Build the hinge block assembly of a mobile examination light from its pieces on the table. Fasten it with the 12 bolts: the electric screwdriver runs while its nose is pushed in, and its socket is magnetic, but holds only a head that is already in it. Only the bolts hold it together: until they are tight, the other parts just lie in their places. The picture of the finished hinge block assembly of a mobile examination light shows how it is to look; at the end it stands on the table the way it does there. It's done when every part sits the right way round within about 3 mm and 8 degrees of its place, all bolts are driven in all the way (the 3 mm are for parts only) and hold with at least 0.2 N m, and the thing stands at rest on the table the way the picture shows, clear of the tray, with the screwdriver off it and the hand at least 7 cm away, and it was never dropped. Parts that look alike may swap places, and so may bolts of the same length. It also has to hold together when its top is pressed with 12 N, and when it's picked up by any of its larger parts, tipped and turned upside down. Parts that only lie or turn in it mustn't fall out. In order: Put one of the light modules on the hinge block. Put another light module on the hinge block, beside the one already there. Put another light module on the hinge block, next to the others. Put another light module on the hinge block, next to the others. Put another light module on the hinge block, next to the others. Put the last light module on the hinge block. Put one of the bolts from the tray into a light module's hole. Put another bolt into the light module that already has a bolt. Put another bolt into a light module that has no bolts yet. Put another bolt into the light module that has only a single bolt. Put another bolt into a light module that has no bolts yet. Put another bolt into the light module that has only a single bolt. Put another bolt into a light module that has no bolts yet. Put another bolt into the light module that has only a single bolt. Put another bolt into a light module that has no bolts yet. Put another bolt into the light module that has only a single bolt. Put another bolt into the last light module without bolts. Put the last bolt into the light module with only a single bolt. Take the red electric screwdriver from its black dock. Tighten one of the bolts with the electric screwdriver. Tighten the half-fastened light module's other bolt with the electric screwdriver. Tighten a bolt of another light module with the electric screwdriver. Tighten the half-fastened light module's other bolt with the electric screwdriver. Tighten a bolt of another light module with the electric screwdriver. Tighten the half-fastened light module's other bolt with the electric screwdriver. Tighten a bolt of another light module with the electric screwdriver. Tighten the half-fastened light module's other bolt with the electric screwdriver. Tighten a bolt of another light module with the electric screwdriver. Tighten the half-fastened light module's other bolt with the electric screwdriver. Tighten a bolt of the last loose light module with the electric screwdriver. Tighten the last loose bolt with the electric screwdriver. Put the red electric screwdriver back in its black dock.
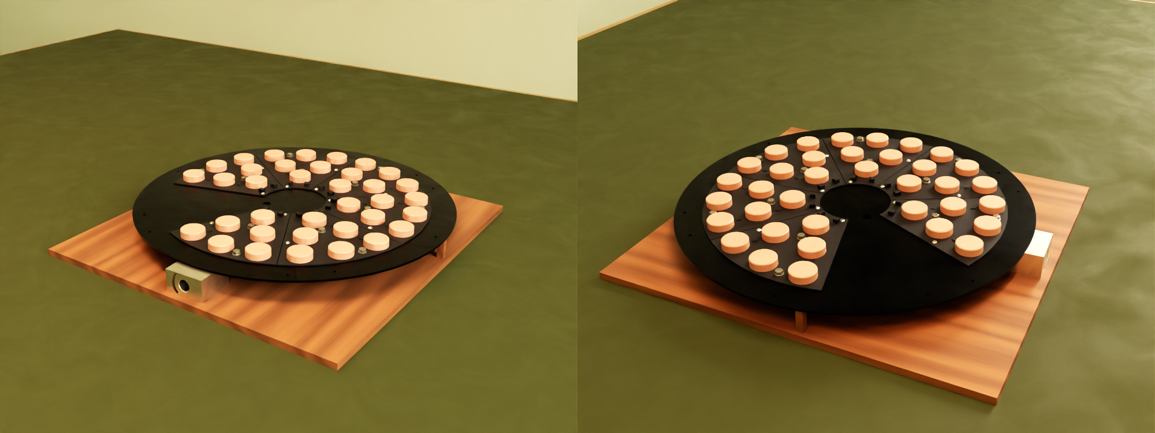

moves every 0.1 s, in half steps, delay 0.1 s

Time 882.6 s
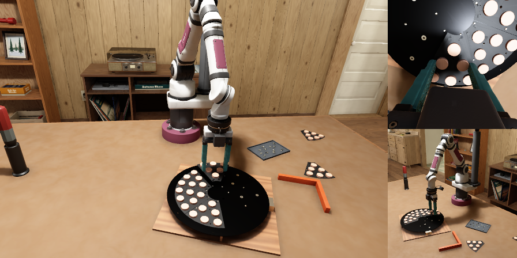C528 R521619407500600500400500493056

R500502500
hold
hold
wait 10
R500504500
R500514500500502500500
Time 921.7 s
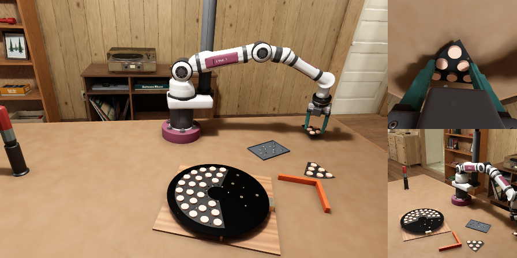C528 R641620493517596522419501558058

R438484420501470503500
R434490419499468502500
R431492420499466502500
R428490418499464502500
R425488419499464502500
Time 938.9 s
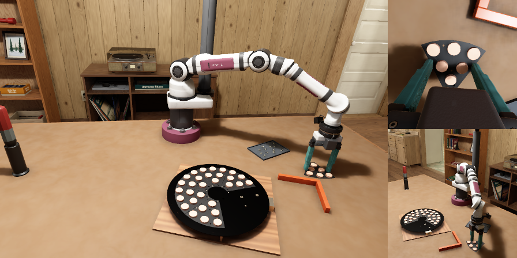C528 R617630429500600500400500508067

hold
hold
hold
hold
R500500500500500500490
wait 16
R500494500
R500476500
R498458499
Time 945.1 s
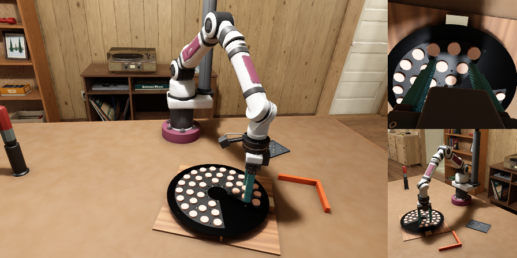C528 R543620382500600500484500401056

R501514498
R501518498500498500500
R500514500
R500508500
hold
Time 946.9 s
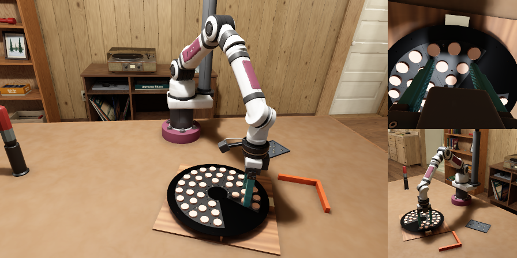C528 R543624382500600500485500401061

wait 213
R500498500
R502482501
R504464502500500500503
R513452521500496500500
R527450544500490500507
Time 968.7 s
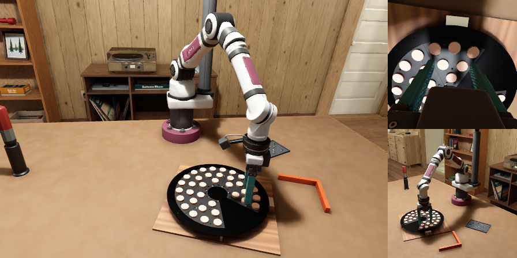C528 R543620382500600500485500401061

R540462566500484500500
R548478583500480500504
R552486593502478501500
R553490598502478501504
R550492599503476499500
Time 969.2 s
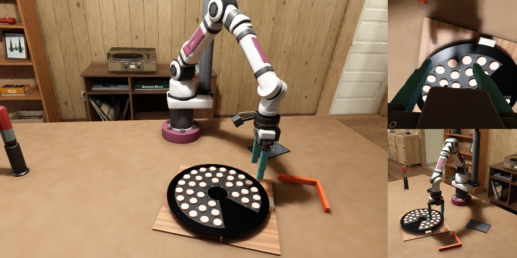C528 R554611400500600498499498400072

R545494596503476499503
R543494596503476499500
R542494597503474499500
R539496598504472500500
R539500600504472502500
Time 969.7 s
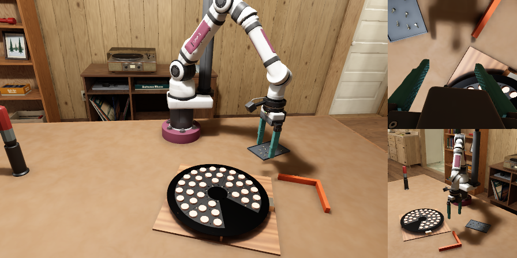C528 R566609426500600498522498402079

R536502601502472501500
R535504599503472499500
R531506593503474499500
R527504582503478499500
R518506561504484500500
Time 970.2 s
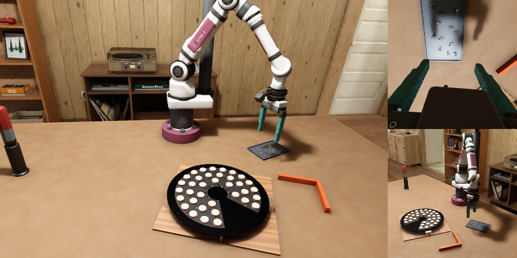C528 R576609452500600498546498411079

R511508537504488500500
R506506518503494499500
hold
hold
hold
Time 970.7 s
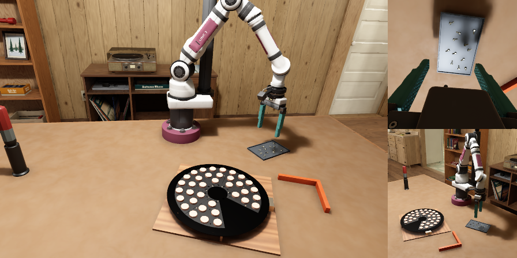C528 R579611461500600499554499416079

hold
hold
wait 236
R498504499501502498464
R492516494502506496500
R481528488505510493460
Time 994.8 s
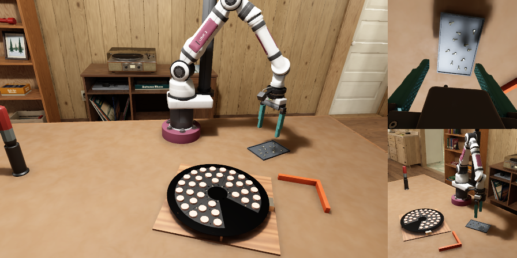C528 R579611461501600500553499415079

R473540482506512490460
R471548481505514489460
R474548485504514491461
R480542490503510493500
R490534494
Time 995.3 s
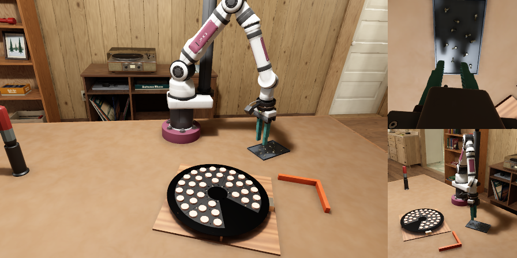C528 R572622457509600504543500410020

R495524496
R498512499500502500500
hold
hold
hold
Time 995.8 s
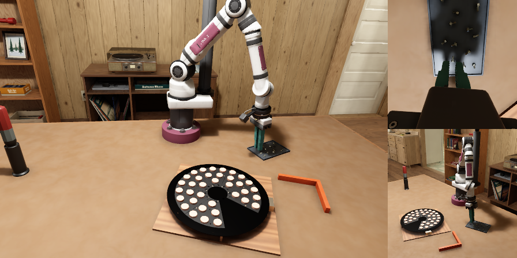C528 R571627456511599504541500409010

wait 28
R500502500
R500508500
R501514498
R501516498
R500512500
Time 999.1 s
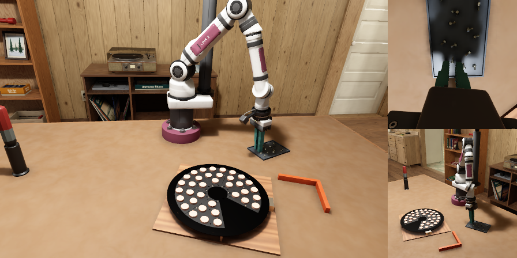C528 R571630456511599504541500409010

hold
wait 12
R500502500500500500490
hold
hold
hold
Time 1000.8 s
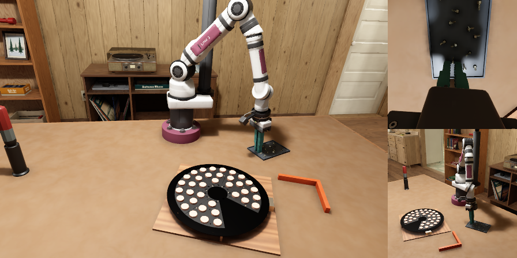C528 R571630456511599504541500409006

hold
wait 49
R500500500
R500484500
R497464497499498502500
R491458479501494513500
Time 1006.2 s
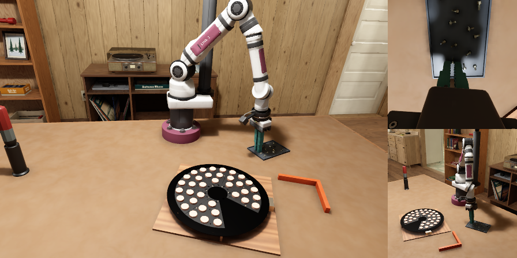C528 R571629456511599504541499409006

R482460454502490527500
R470468427497488538500
R460478408491488544500
R456486397485492546500
R455488393480496544500
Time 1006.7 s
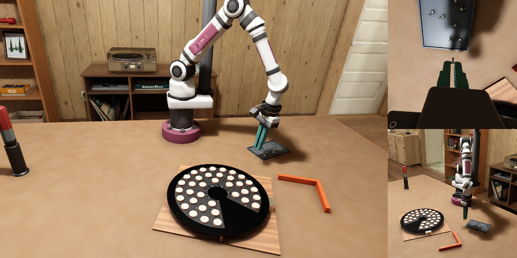C528 R565619442486599503548509413006

R455488393477498540500
R455488393473502539500
R453488394470504537500
R452490396468506536500
R454492397464508535500
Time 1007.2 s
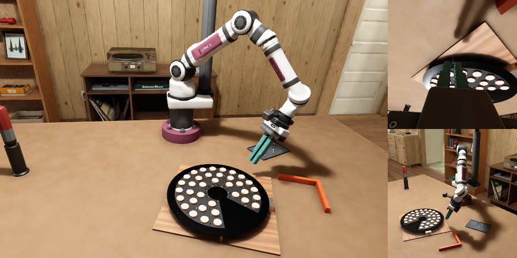C528 R552616413452586485543509410006

R454492397458510533500
R458494407460510529500
R466496421463510526500
R472504441469508522500
R480514459479504515500
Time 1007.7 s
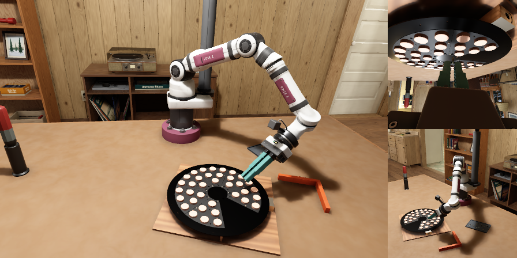C528 R541613388429562467534490406006

R490524476490502509500
R496530490
R499520497
hold
hold
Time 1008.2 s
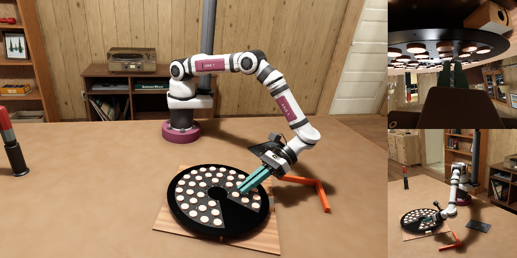C528 R538618382423553464532483407006

hold
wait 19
R500502500
R498506499
R498508499
R498508499
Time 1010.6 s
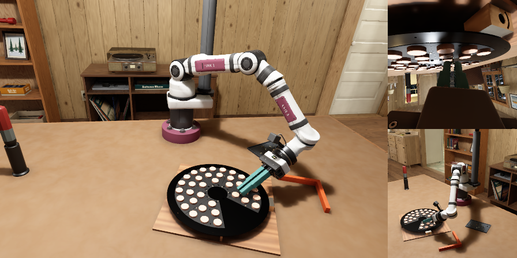C528 R538619382423553464532483407006

R500506500
R500504500
R500504500
hold
hold
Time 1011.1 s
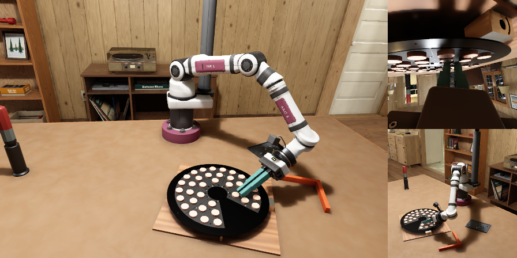C528 R538620382423553464532483407006

hold
hold
hold
hold
hold
R500500500500500500514
R500500500500500500504
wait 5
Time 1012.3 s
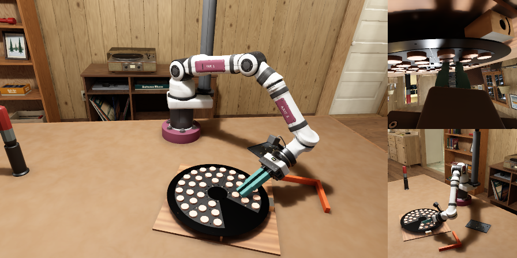C528 R538620382423553464532483407010

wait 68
R501484503498500499500
R502466505499500497500
R517464527498502488500
R534476553495504476500
R547488576492506466500
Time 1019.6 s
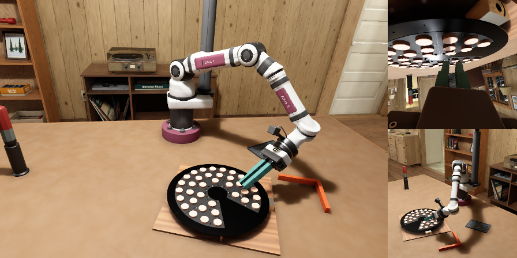C528 R541614386427557463531479407010

R555494588493508460500
R556500595496512457500
R555504598497516455500
R551504601499520456500
R551504603500524457500
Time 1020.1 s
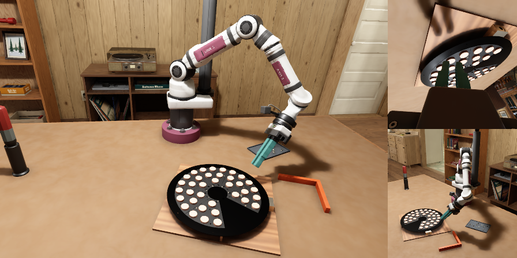C528 R555614410450579464511465407010

R552508604503528456500
R552510606506530455500
R552510604507532457500
R553512602509536458500
R551514597510538459500
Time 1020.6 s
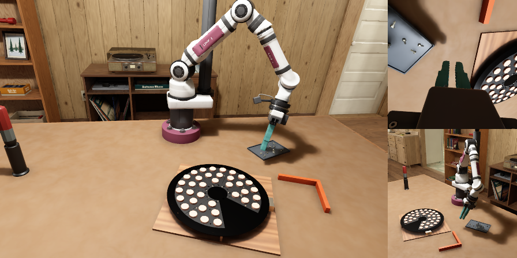C528 R568616439476594475473469409010

R550514590513540462500
R547514584514540465500
R543514580514538467500
R535518566511532472500
R528528546511522479500
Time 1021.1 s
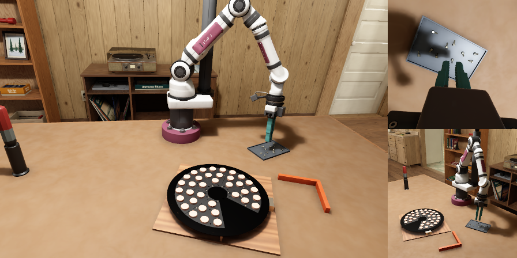C528 R580620462502599488436492423010

R517534527507512488500
R506534511502506494500
R501524503
hold
hold
